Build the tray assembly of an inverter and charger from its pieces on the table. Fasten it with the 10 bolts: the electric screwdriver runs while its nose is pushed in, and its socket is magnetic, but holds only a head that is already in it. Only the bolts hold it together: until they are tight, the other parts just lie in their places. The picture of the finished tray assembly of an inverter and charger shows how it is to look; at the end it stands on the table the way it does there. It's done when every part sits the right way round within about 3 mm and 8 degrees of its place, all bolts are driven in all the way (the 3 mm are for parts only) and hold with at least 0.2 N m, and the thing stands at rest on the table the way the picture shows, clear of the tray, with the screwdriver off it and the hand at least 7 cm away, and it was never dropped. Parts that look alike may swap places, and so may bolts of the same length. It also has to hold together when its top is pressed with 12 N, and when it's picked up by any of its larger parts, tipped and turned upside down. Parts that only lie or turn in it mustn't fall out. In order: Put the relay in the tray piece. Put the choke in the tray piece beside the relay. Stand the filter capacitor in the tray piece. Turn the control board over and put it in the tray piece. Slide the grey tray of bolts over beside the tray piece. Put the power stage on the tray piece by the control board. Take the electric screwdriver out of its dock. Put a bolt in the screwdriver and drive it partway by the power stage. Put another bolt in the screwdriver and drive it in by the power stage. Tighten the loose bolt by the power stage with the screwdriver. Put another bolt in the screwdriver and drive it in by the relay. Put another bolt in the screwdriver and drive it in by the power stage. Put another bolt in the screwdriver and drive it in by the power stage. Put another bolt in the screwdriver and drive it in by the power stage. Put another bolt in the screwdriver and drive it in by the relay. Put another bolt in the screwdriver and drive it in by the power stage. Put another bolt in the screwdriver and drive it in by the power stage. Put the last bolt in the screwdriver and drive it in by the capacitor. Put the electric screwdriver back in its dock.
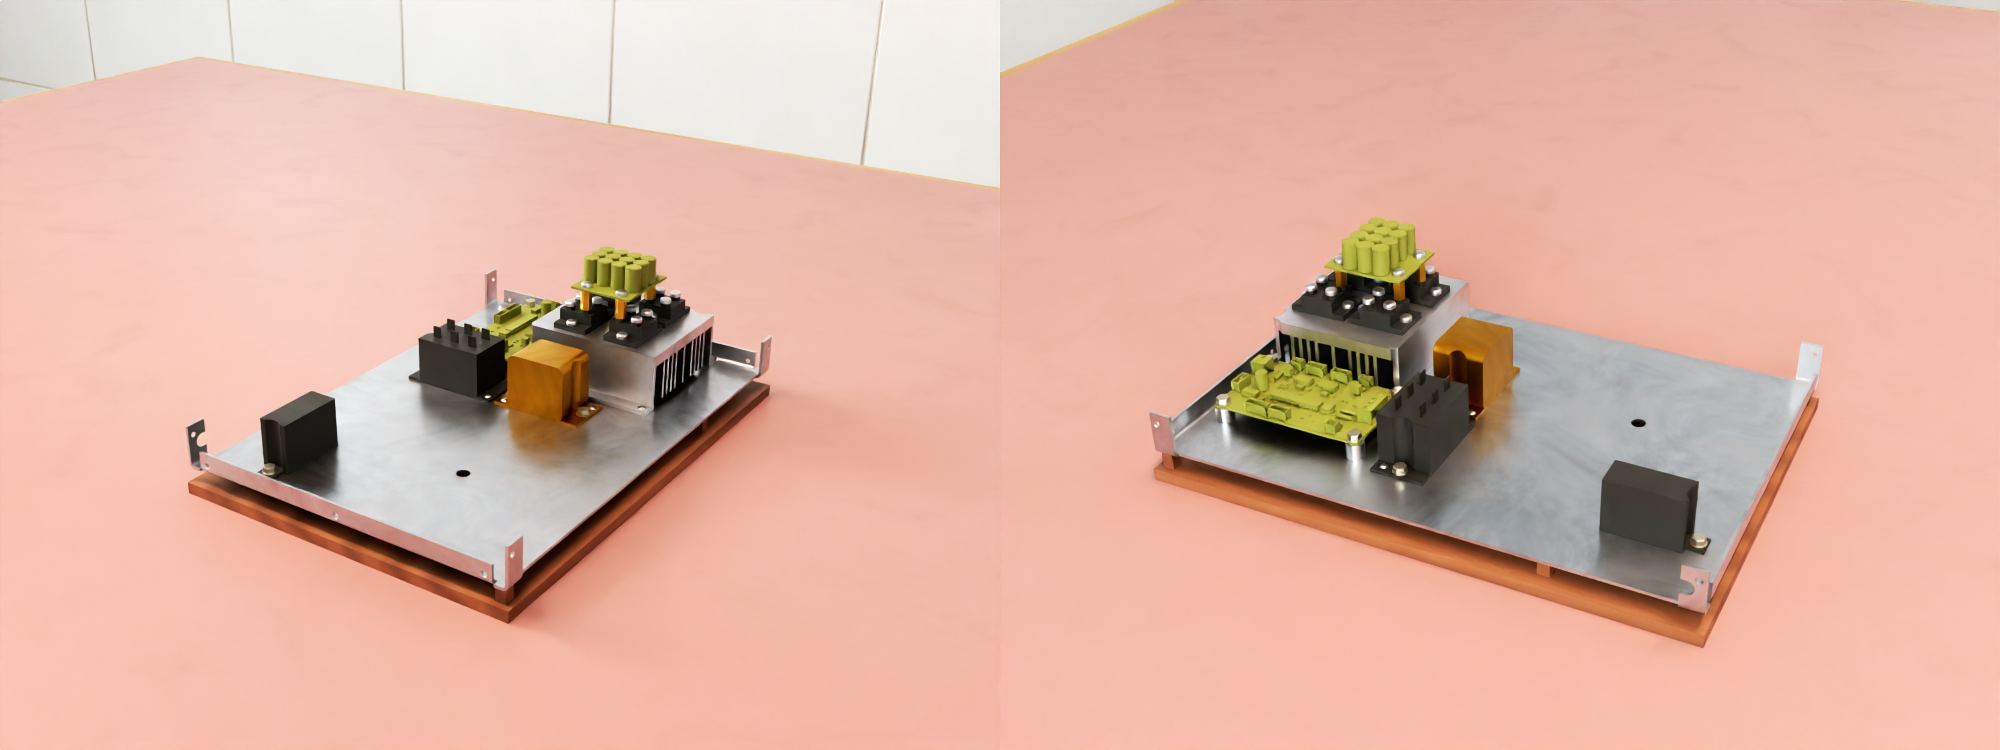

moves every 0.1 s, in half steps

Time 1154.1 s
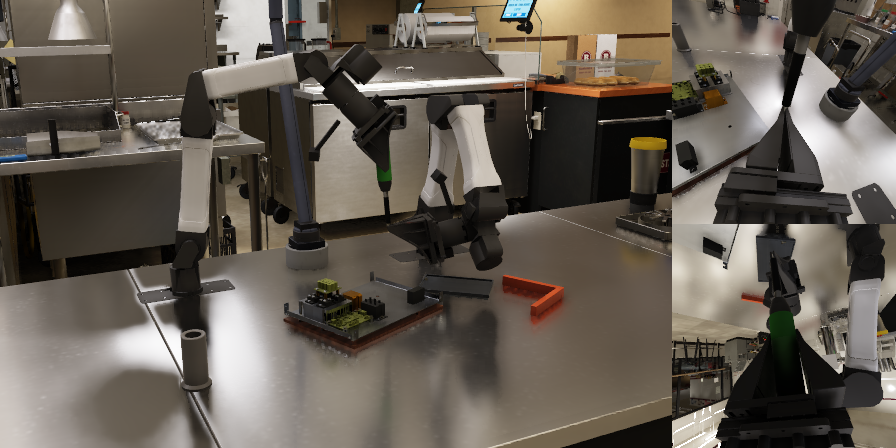C515 R527567628577564503498499600031 L526603620403517486486501599001

R492588498 L506436469
R499556498497500520500 L505454474502486517500
R511518499498500506500 L502476484505490512500
R517496498499500498500 L502490492508492510500
R521484499500500494500 L501496496508496508500
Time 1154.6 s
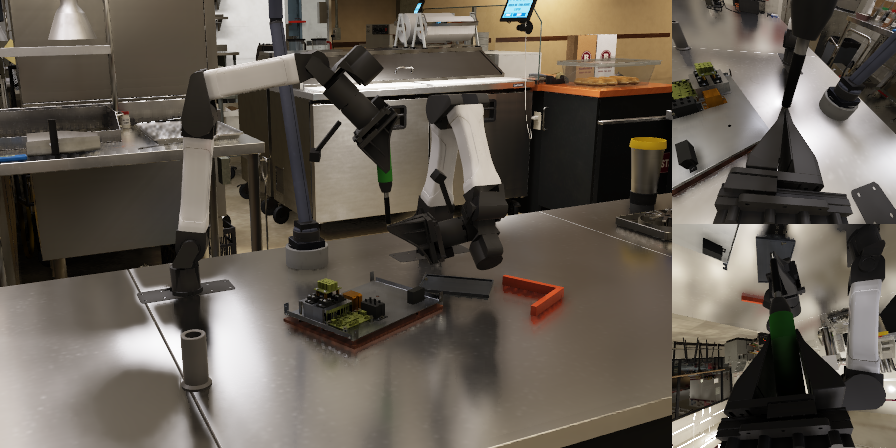C515 R528567628577564502498499600031 L526603620403518486486501599001

R520482501500500492500 L501498498508496508500
hold
hold
hold
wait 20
L499492498506496508514
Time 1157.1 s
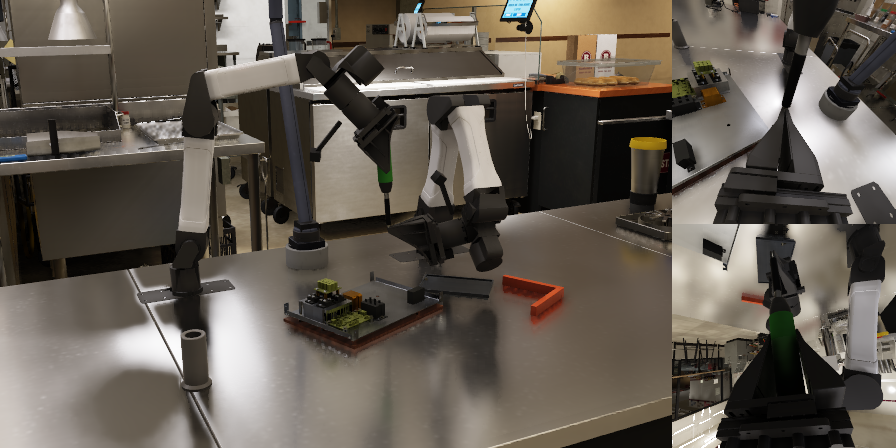C515 R528567628577564502498500600031 L526604620403518487486500599001

L499492498506496508508
hold
R512472501501500490500 L501500502501500502500
R499458502501502488500 L507510506497506495500
R491442494502504484500 L509520513492512490500
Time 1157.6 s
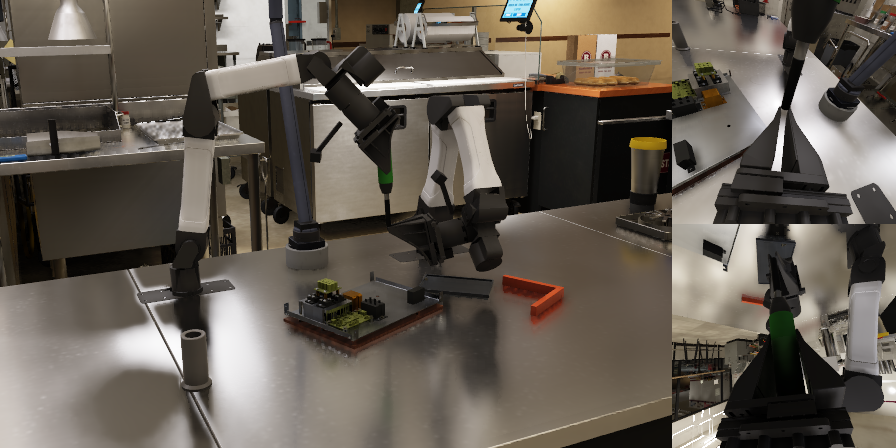C515 R528568628576564502498500600031 L526604620403518486486500599009

R483424479501510480500 L508532523488520484500
R481418472502512478500 L508534523486520484500
R482416474
L504518516
hold
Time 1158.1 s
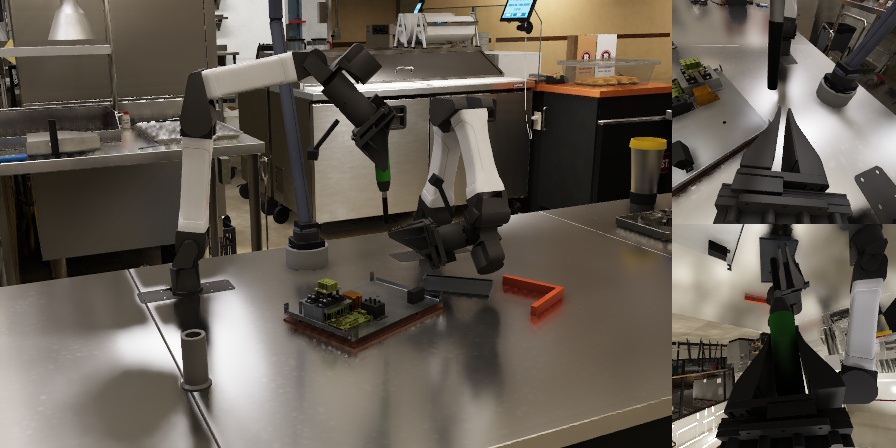C515 R527566626577564500500500600031 L527607623403523492493507600009

hold
hold
R491442473502510478500 L499514512486514490500
R491452448502518476500 L493524527467530477500
R479468416502528476500 L486538544447548465500
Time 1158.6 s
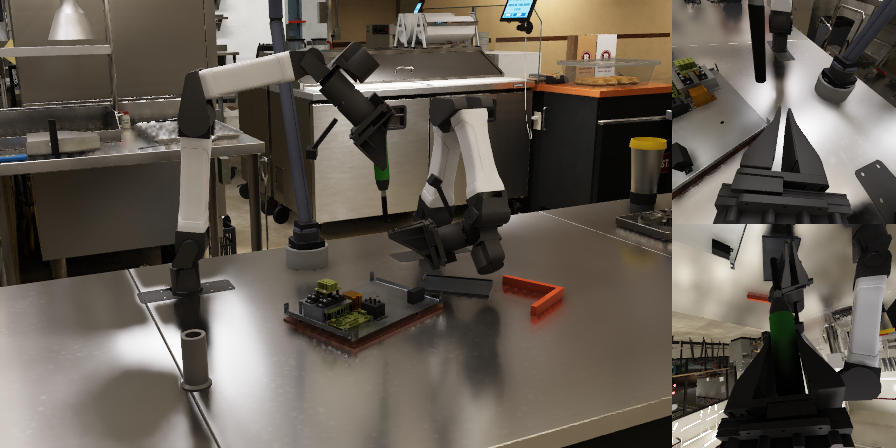C515 R525565623578563498503500600031 L526609625404526496499511599009

R467488392502536478500 L486548558435564457500
R458504379501540480500 L491554564424574452500
R453512377499542479500 L504556561422578452503
R447514382499542479500 L516560554422580452503
R445516390498540479500 L527564545421582454496
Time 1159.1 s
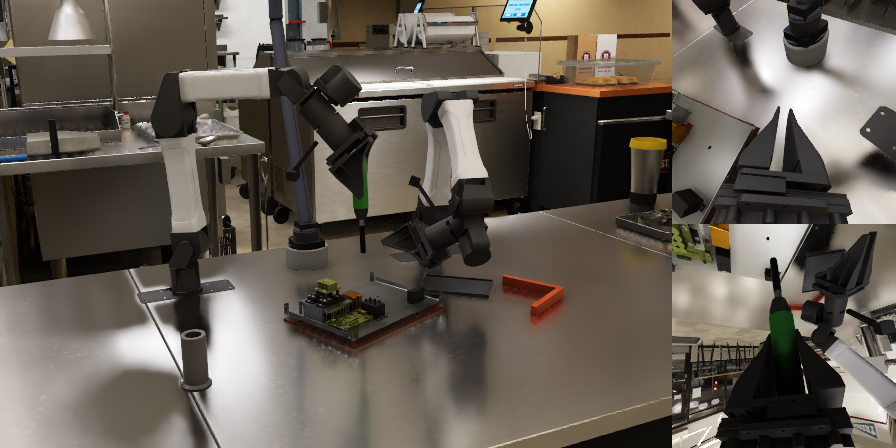C515 R513577602572567481525499597031 L523616636415549519541539582012

R455514407496532478500 L537564533423584454500
R470512428 L544562522423584454500
R488506447494510478500 L551558510425584457500
R504502462494504478500 L556552499425586457500
R518502472493500479500 L562544484427586457500
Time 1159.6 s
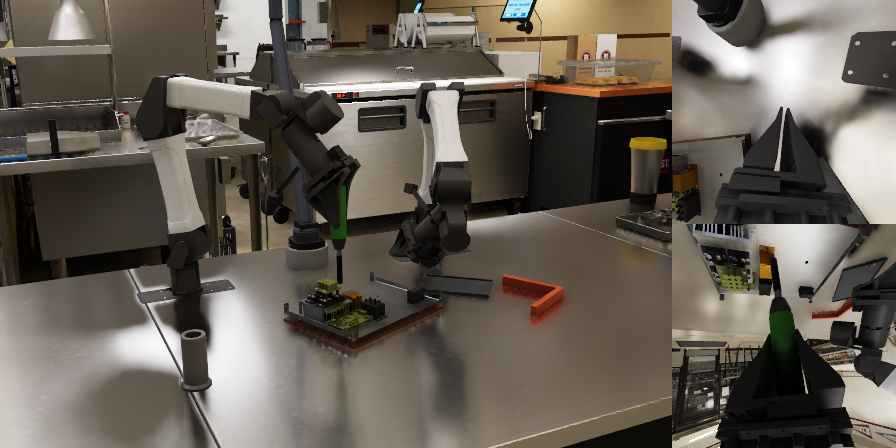C515 R503588591567568472538500592031 L528624642440574530579549537005

R526506480494496484500 L567538468427586457500
R526506486495496486500 L570528455427586455504
R528500489 L572520443429586456504
R527496491 L568508433429586456500
R527494493497496489500 L563498422431582456492
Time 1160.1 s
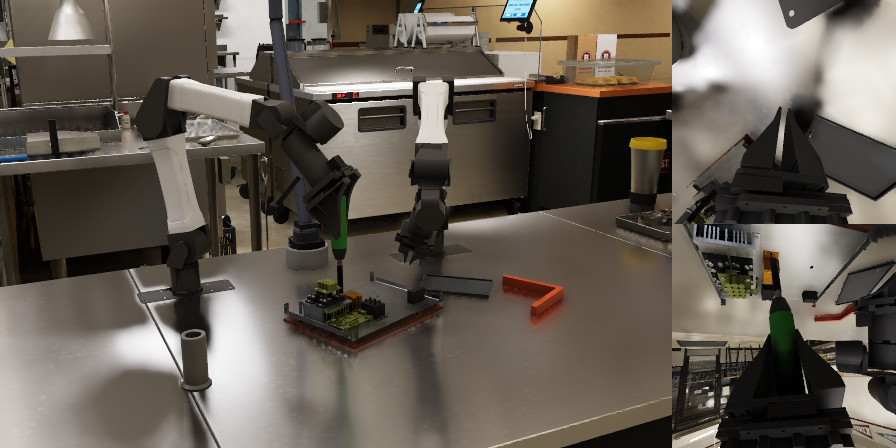C515 R504593590568568472538500592031 L537629638471593521592533480000

L553490419434576459500
L541484418439566465500
L532496434452554470500
R525484492 L526516457471542476500
L521530477484528481500
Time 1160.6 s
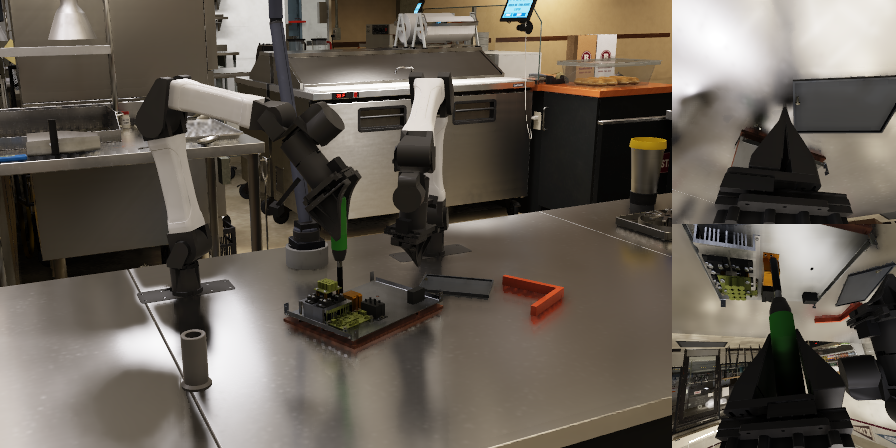C515 R504593590567569472538500593031 L541628630491600503583509445000

L519538493493518486500
L516538502
L512532503500508492500
L509524498
L505518495499506496500
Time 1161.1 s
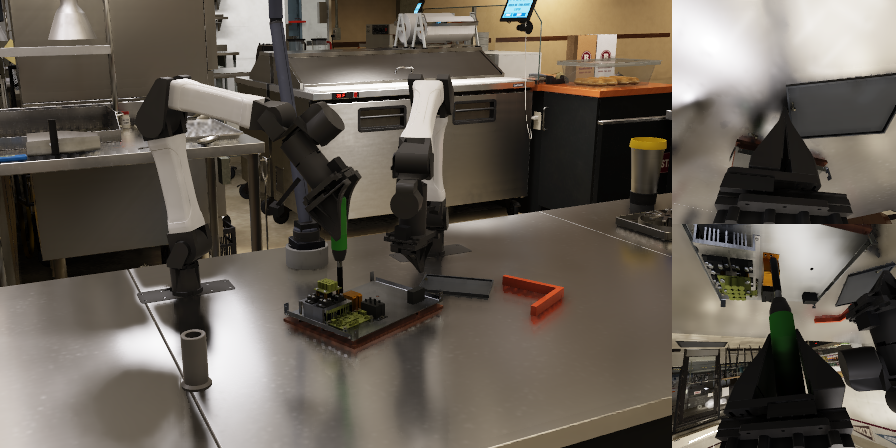C515 R504593590567569472538500593031 L543632630495600502581506442000

hold
hold
L506512500
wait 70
R524480494
R514466504497494487500 L505514497
R502446515497492487500 L504520495
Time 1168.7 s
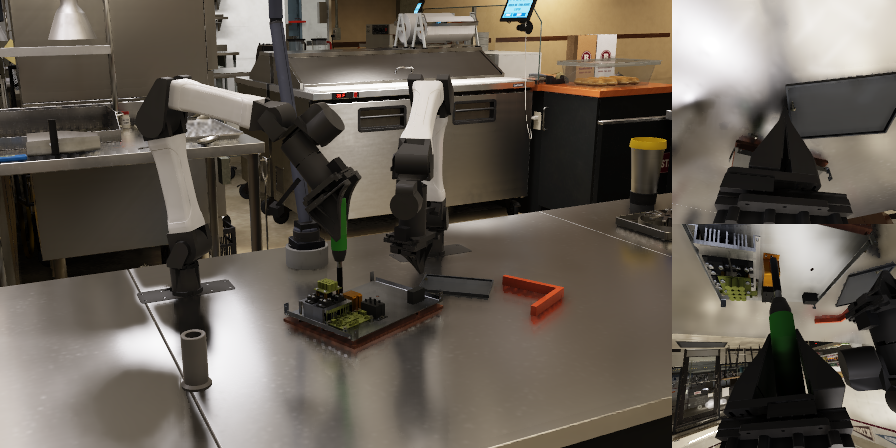C515 R504593590567569473538500593031 L543633630495600502581505441000

R489428526499490487500 L504524495
R474410534499488487500 L504526495
R460380539498486483500 L504526499
R452356545498484477500
R445344551497482472500 L506518502
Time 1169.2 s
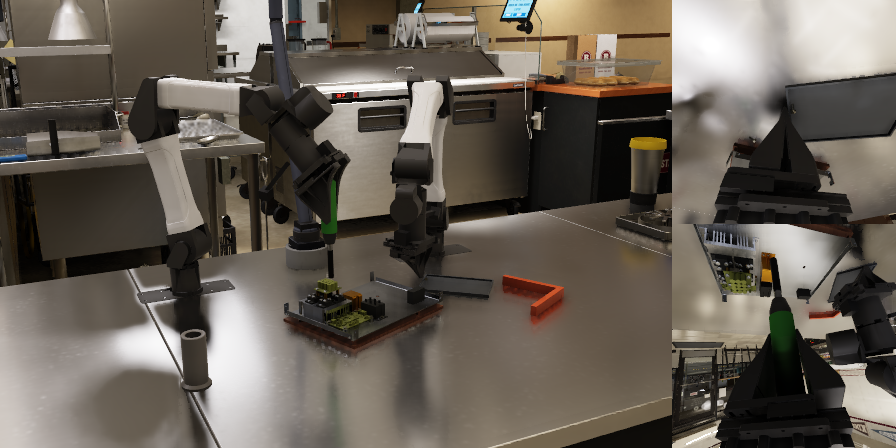C515 R499583594570567476534498594031 L543635629495600502581506441000

R435346555497482472500
R431360554497482472500
R431374550497482474500
R441398540498484479500
R454416531497486481500
